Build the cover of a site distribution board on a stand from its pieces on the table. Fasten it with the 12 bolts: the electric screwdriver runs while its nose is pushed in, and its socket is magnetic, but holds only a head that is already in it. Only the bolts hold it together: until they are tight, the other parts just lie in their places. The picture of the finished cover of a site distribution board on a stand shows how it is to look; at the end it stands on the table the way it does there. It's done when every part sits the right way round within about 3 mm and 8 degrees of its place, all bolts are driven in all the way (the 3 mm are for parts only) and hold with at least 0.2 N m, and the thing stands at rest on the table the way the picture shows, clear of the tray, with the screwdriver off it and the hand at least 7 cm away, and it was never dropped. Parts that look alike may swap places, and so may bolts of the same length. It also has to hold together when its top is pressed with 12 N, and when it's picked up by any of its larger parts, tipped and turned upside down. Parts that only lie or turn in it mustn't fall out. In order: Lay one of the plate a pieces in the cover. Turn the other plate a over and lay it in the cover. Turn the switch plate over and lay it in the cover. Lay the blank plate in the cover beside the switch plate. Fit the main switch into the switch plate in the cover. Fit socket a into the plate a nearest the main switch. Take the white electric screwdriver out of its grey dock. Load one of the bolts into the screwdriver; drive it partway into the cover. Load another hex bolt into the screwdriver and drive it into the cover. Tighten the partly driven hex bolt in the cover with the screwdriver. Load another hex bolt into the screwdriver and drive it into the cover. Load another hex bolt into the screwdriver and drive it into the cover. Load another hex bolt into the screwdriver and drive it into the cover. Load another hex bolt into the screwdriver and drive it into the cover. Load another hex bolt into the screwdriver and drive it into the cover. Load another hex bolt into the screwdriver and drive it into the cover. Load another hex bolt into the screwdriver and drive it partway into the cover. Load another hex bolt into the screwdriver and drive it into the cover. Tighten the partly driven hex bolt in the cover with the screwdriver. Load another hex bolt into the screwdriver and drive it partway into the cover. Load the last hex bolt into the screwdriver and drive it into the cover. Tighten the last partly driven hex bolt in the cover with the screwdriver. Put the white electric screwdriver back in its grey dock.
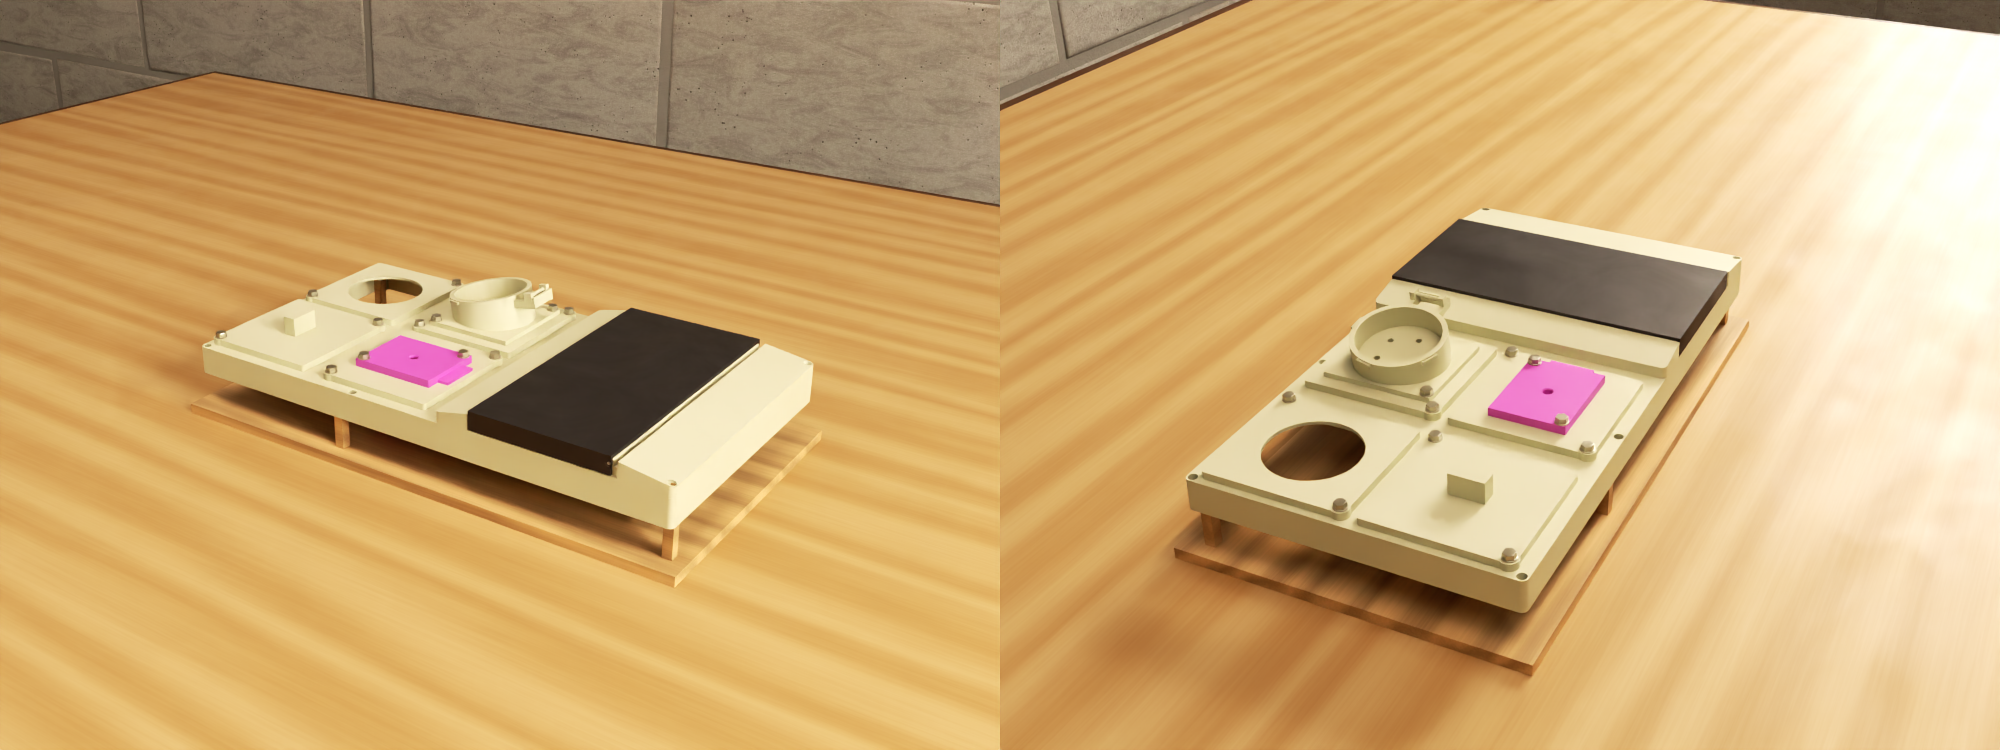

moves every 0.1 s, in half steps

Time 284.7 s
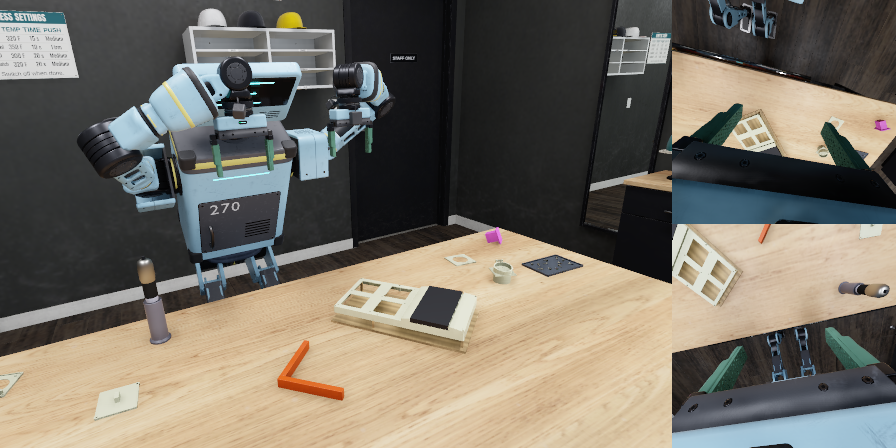C518 R442544479500600500411500454110e377524460 L507545547500600499589501546110e535509617

hold
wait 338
R500490500 L500490500
R499474501e499476504 L499476501e497478503
R500460503499500499500e496458507 L499462501499500499500e497458506
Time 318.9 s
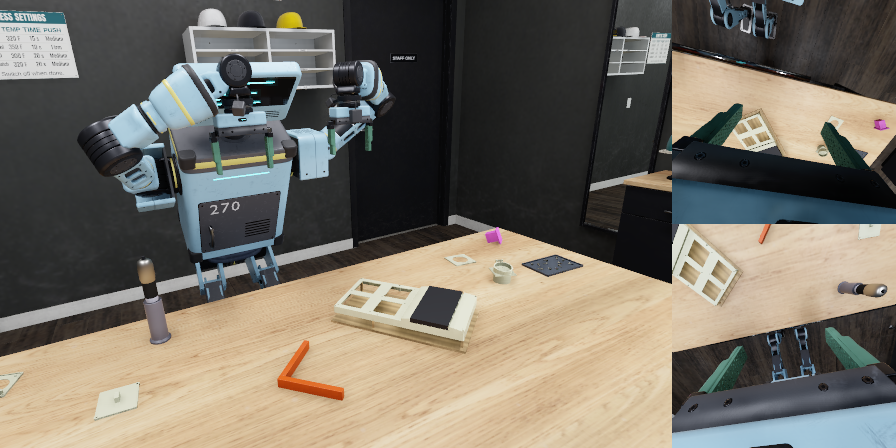C518 R442541479500600500411500454110e377522460 L507543547500600499589501546110e534507617

R500448503e495444509 L499450501e496444507
R499442501e496440510 L499442501e493436507
R499434501e495434512 L499436501e492426509
R499434501499500499500e496432513 L501434501499500499500e493420510
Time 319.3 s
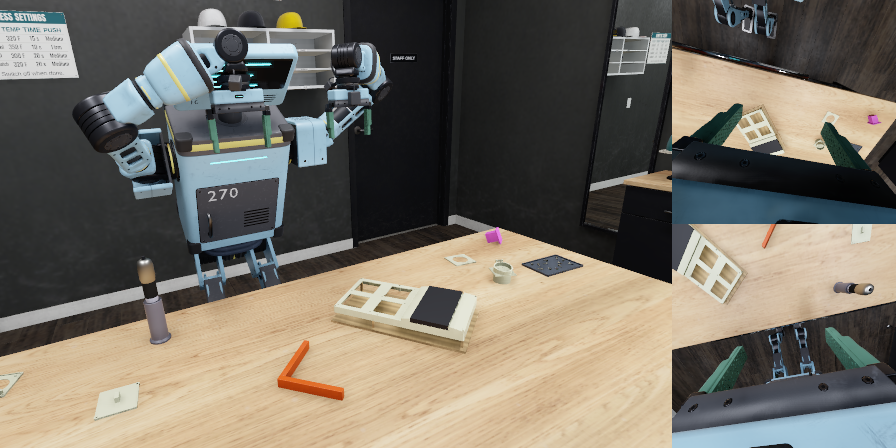C518 R442528480501600500411501454110e376509463 L506530547500600499589500546110e532494618

R500438500e495434514 L501438501e496418510
R500448500500500500500e496444513 L500448500e500420508
R501462499e499458510 L500460500e506428505
R501480496501500501500 L503476497501500501500e510446501
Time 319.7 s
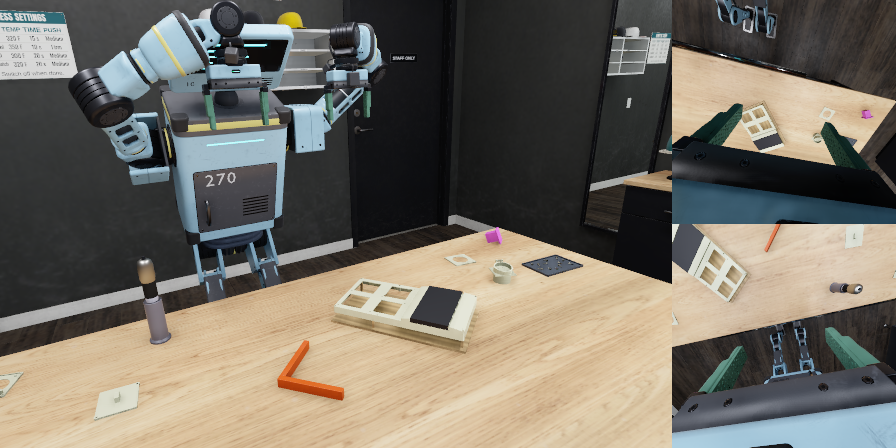C518 R442517480501600499411501454110e375497466 L506519547501600498589500546110e528480620

R503498494e500492503 L503494494e513466495
R501504496501500501500 L501504496501500501500
R501506499
hold
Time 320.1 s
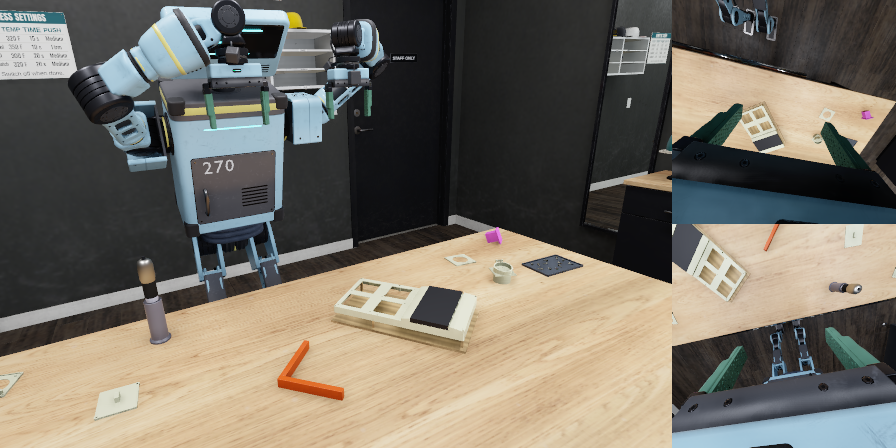C518 R443517479500600501411500454110e375497466 L507519546500600500589500546110e530476619

hold
hold
hold
hold
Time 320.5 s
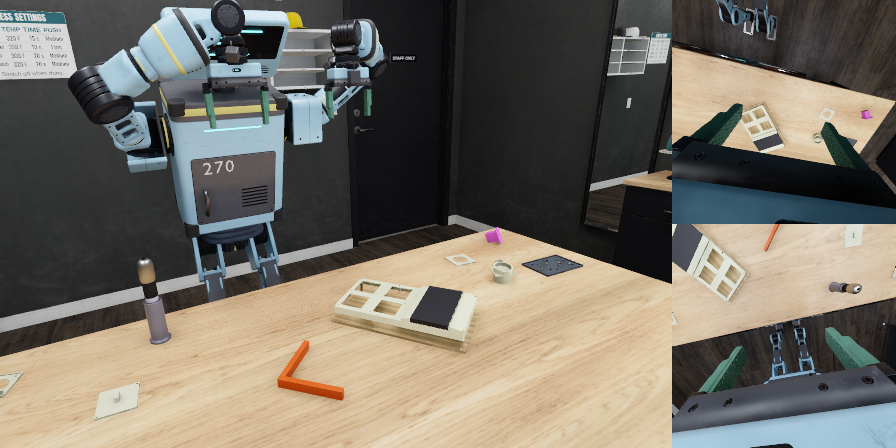C518 R442517479500600500411500454110e375496466 L507518547500600499589500546110e530476619

hold
hold
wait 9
L501500501
L509500503499498501500
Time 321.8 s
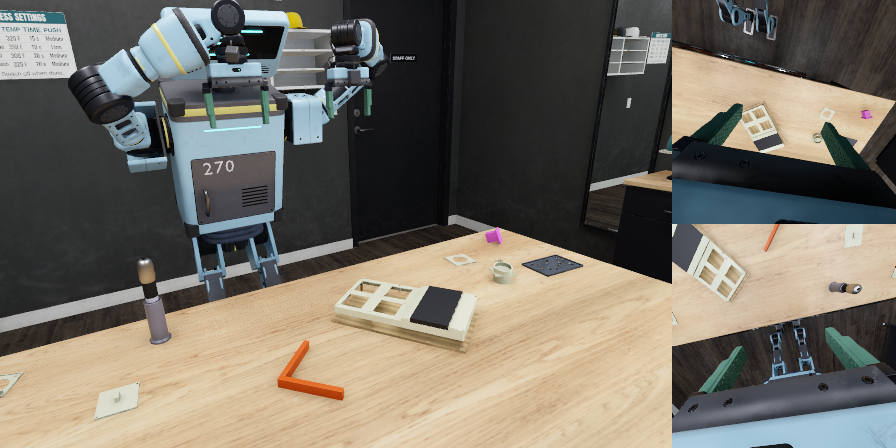C518 R442516479500600500411500454110e375496466 L507518547500600499589500546110e530476619

L517500505497494500500
L529502507497492500500e504514520
L539506511494490500500
L546508515493488502500e508530532
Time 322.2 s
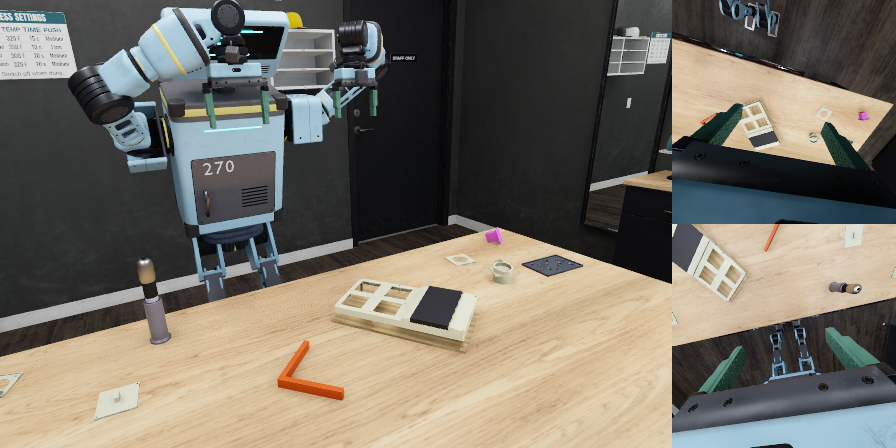C518 R442517479500600500411500454110e375496466 L513519548500600497586502550110e531480623

L553512519493486502500
L557516521493486502500e511542535
L560524521494486503500e512548534
L560530521493486504500e514556532
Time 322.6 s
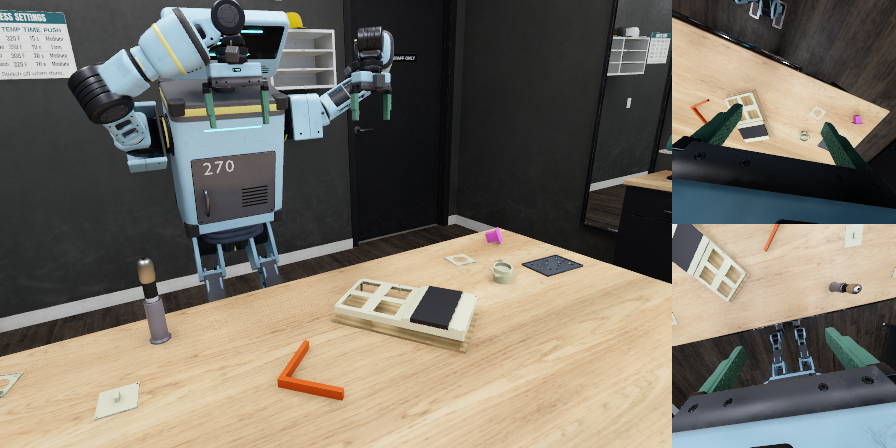C518 R442516479500600500411500454110e375496466 L525522552498600491581507559110e534489631

L560540521495486506500
L559548516496488504500e518572519
L553556511497490506500e516572512
L547562505499492507500e519576504
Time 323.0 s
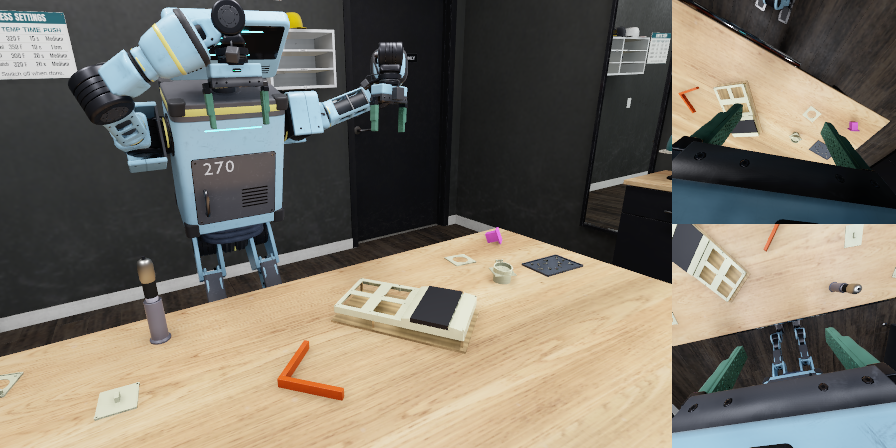C518 R443517479500600500411500454110e375497466 L537532556494599487574513566110e538505635

L538566494499494507500e520578494
L529570486500498506500e519578482
L519572477502502504500e519576471
L512568467503506503500e518572460
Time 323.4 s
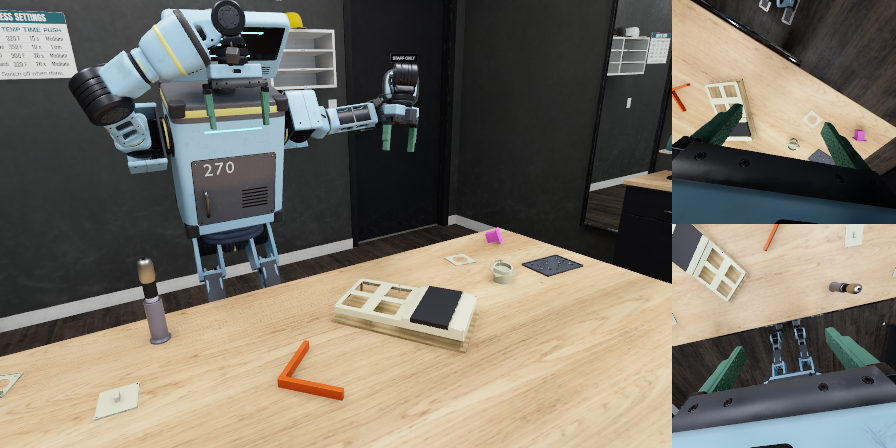C518 R442517479500600500411500454110e375497466 L544548553489599487573517567110e542522631

L504560460504508501500e515562451
L495558452506512500500e515556443
L490556449506514497500e512548440
L487546447505514494500e512540437
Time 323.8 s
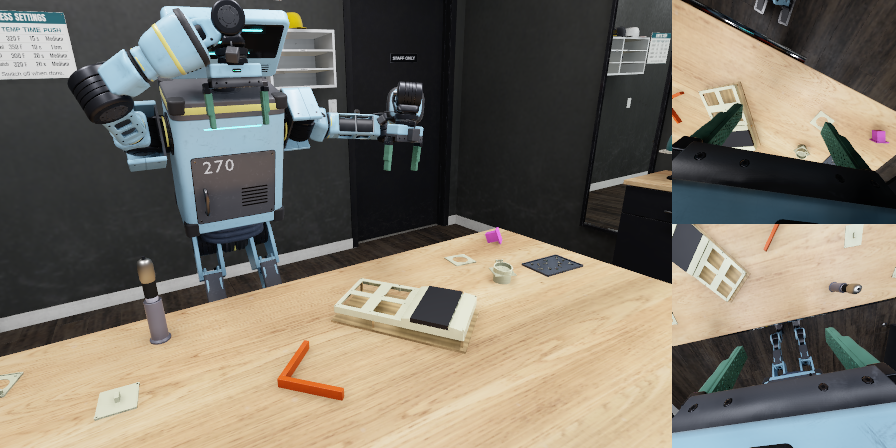C518 R443517479500600500411500454110e375496466 L543561543488599492578515561110e545535619

L484532447504514493500e509528437
L481530450504514493500e506524438
L484520452504514493500e502514445
L484518458505512491500
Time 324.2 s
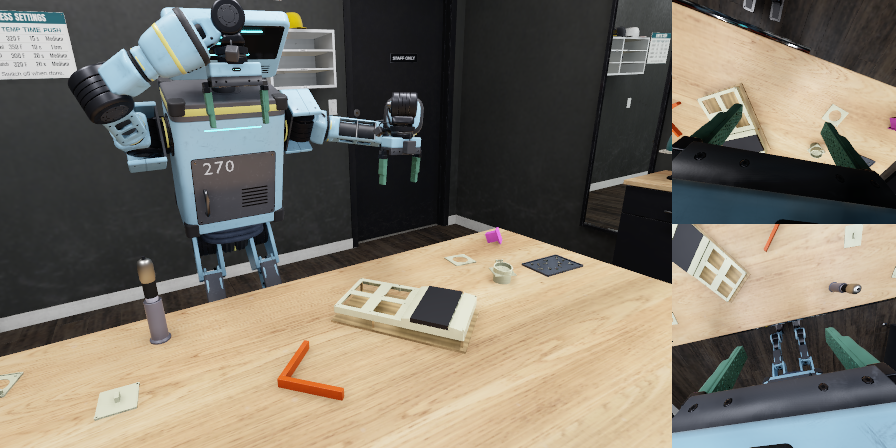C518 R442516480500600500411500454110e375496467 L540567532493600496585508553110e547540606

L486514462504510490500e503504456
L488512469503510491500
L491504478501508493500
L492500485501506496500
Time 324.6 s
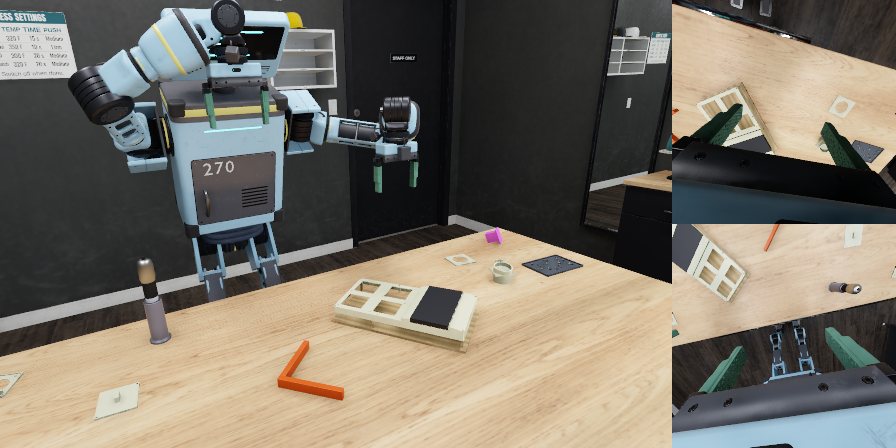C518 R442516479500600500411500454110e375496466 L537569525499600499588501547110e547541598

L495502490e500496492
hold
hold
hold
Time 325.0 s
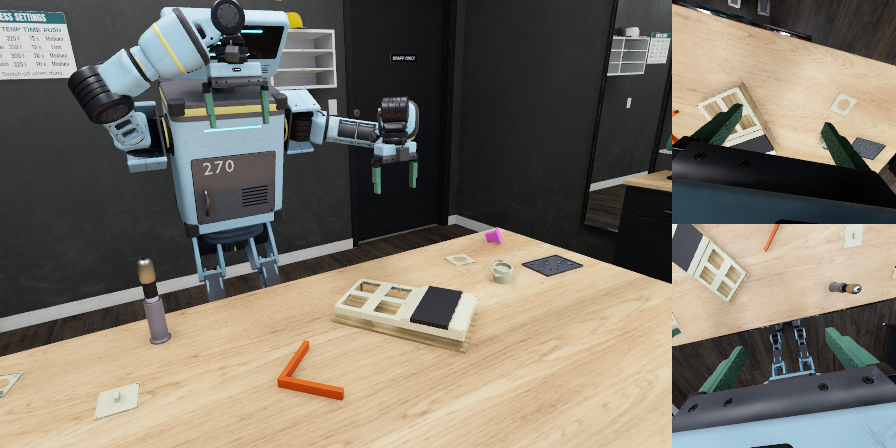C518 R442516479500600500411500454110e375496466 L537569524500600500589501546110e547541596

hold
hold
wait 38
B504499500
B514496500
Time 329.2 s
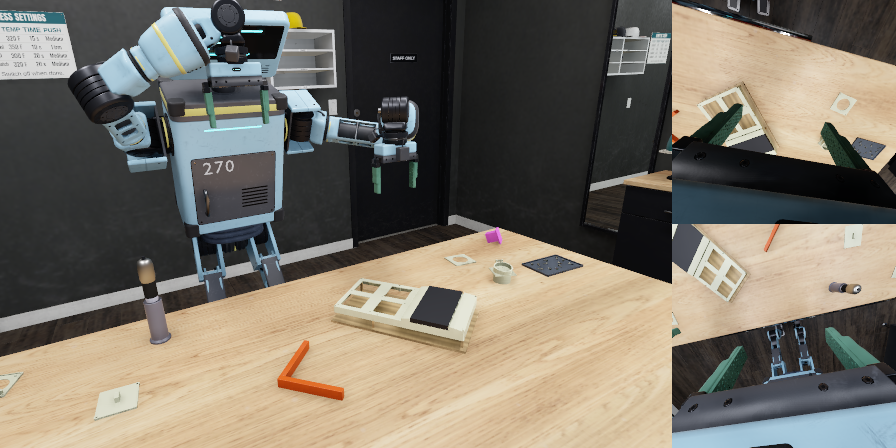C518 R443516479500600500411500454110e375496466 L537569524500600499589501546110e547541596

B528493500
B542490500
B552487500
B557485500
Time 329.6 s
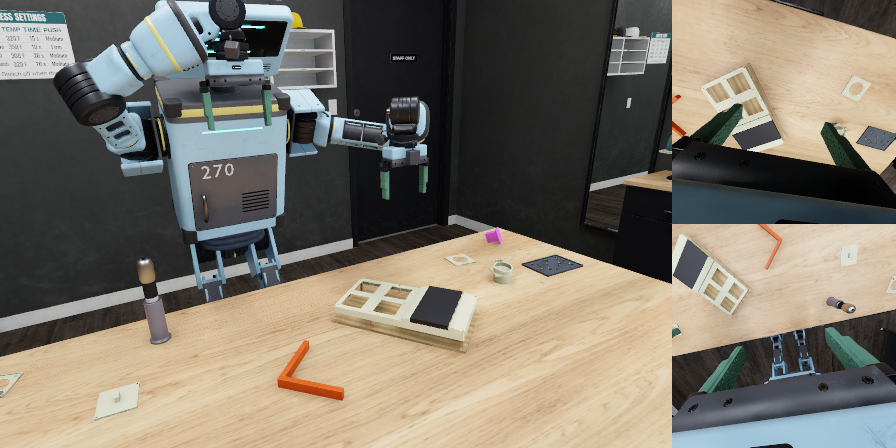C518 R447517460500600500411500454110e379496450 L541569504500600499589501546110e551541580

B559484500
B557485500
B552487500
B543489500
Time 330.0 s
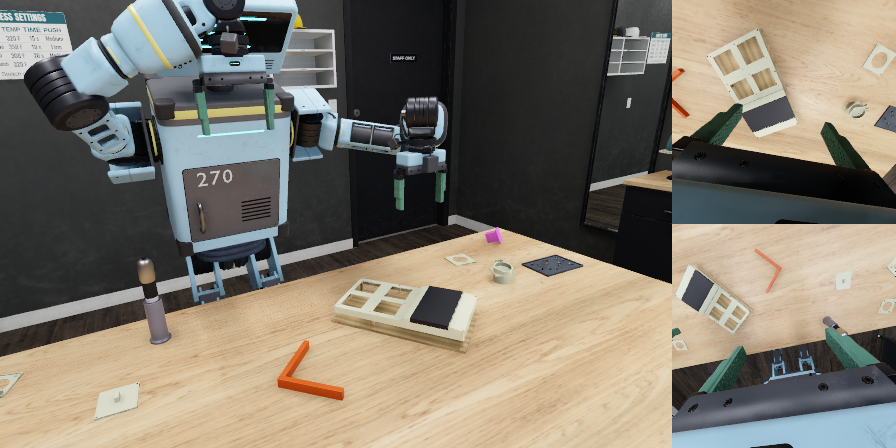C518 R453517435500600500411500454110e384496425 L547569480500600500589501546110e556541555

B531492500
B517496500
hold
hold
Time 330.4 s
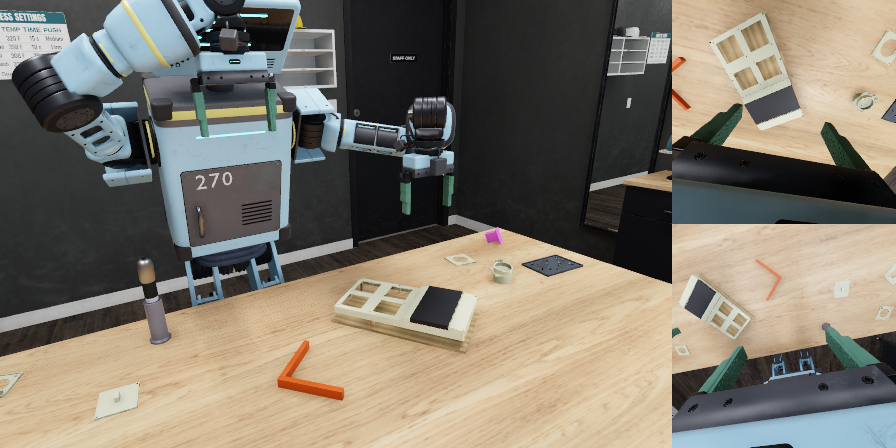C518 R454517429500600500411500454110e386496416 L548569474500600500589501546110e559541546

hold
hold
hold
hold
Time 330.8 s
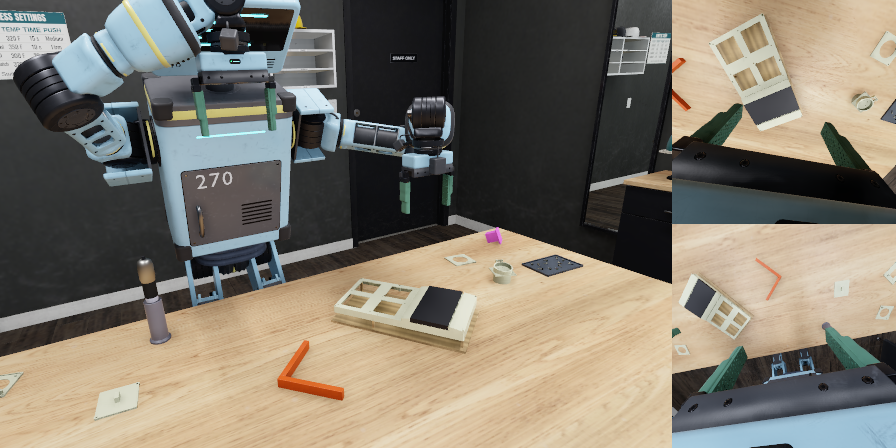C518 R454517429500600500411500454110e386496416 L548569474500600500589501546110e558541546

hold
hold
hold
hold
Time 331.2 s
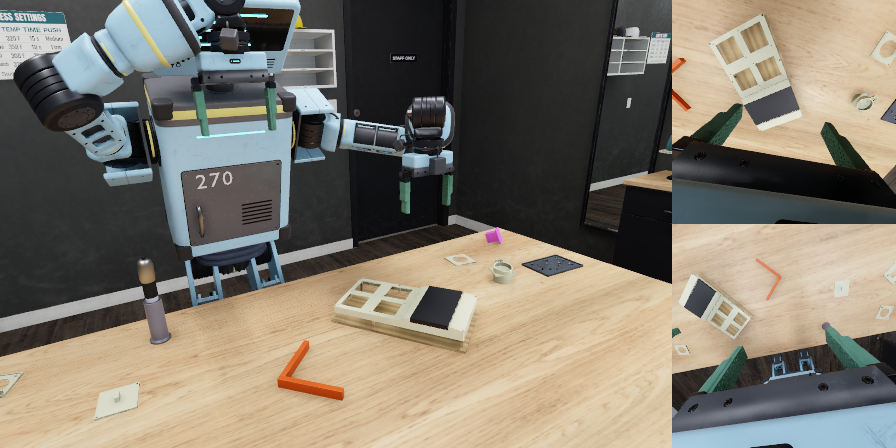C518 R454516429500600500411500454110e386496416 L548569474500600499589501546110e558541546

hold
hold
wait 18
L501500501500500500471
L506508511500494500500
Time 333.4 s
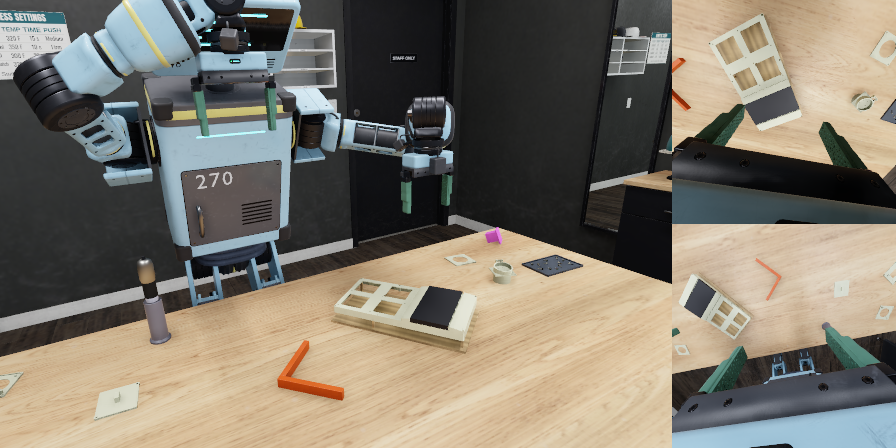C518 R454516429500600500411500454110e386496416 L548569474500600499589501546097e558541546

L515520525500484500500e504482539
L526534543500474500500
L536544555500468500500
L542548564500466500500
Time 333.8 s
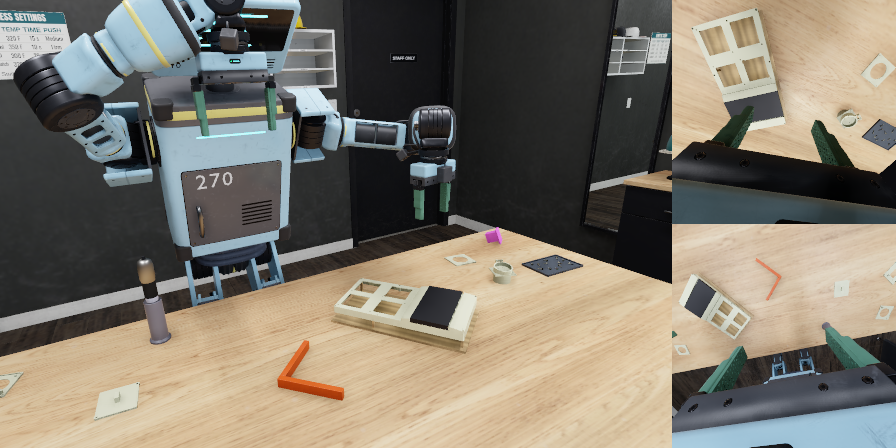C518 R454516429500600500411500454110e386496416 L555577484500600500578500563081e559537558

L543548565500464500500
L540546565500464500500
L539548564500464500500
L538546562500464500500
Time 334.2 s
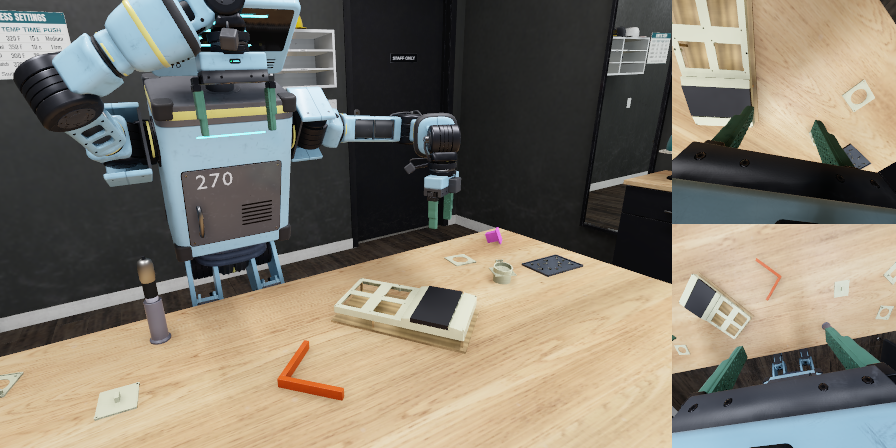C518 R454516429500600500411500454110e386496416 L564588498500600500558501581081e556531574

L539548561500464500500
L539548561500464500500
L539548561500464500500
L540548562500464500500
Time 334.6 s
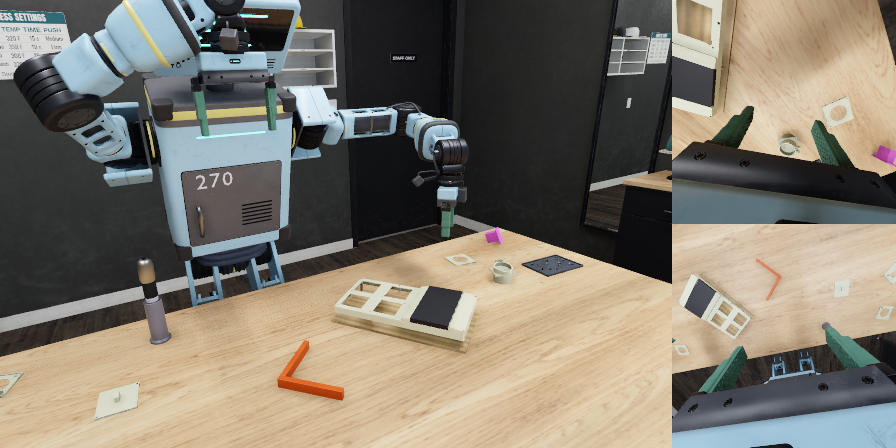C518 R454516429500600500411500454110e386496416 L572598511500600499534501594081e553524583

L540548565500464500500
L538548565500464500500
L536550564500464500500
L536550564499464499500
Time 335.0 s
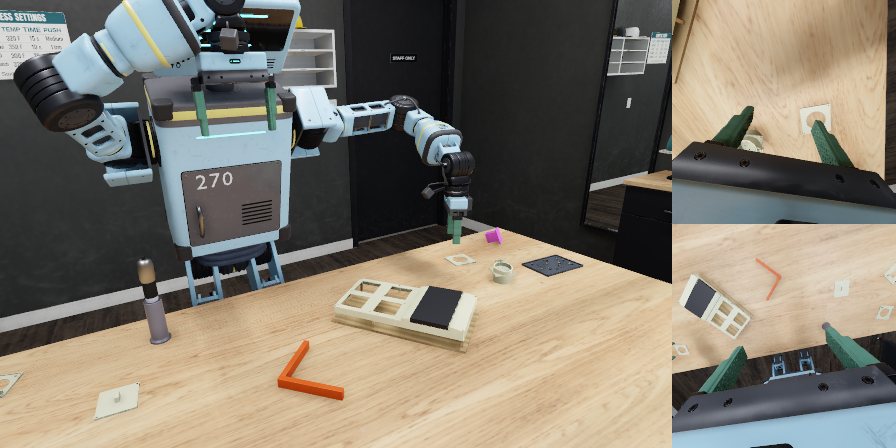C518 R454516429500600500411500454110e386496416 L581609525499600499507501600081e551519587

L536550561499464499500
L536548561501464499500
L536548558501464499500
L533550553500468500500
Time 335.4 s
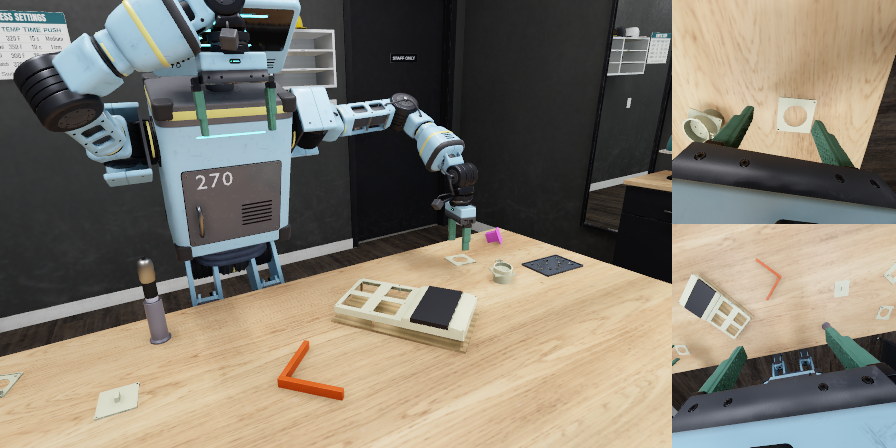C518 R454516429500600500411500454110e386496416 L588620538500600499480501598081e550519588

L529552549500472500500
L521550533500482500500
L510542512
L504526501
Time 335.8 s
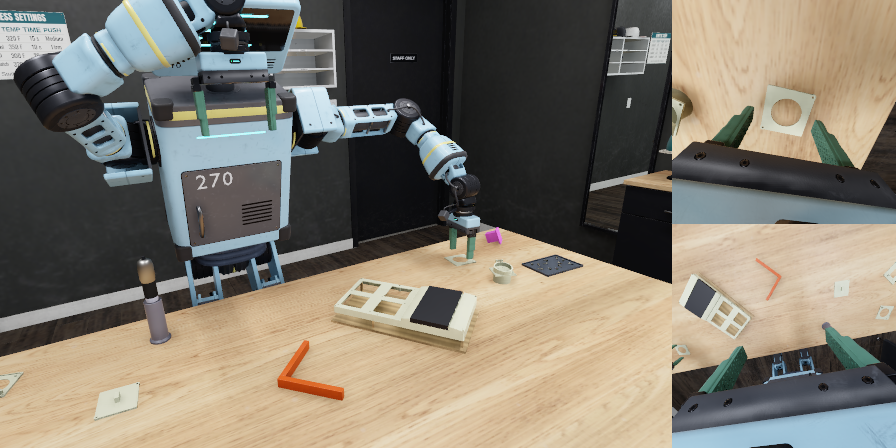C518 R454516429500600500411500454110e386496416 L592630544500600499470501595081e552523586

L500508500501500499500
L500500500
hold
hold
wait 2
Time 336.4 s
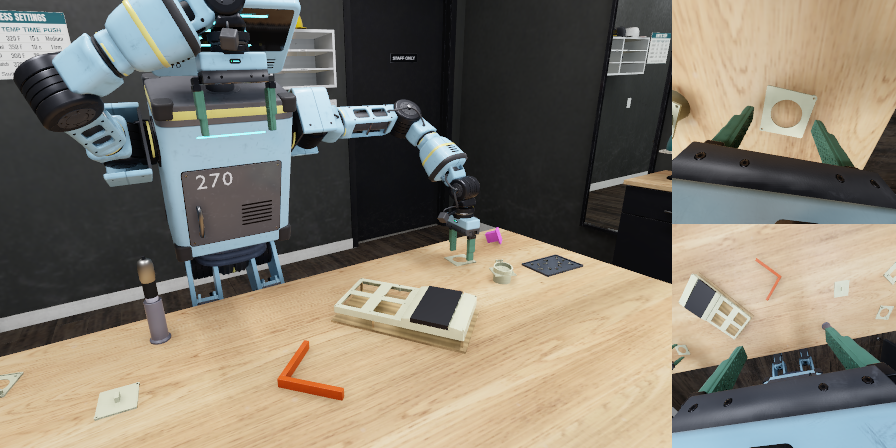C518 R454516429500600500411500454110e386496416 L592630544501600499469501595081e552524586

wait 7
L500508500
L499516501
L497520503501500501500
L500518503
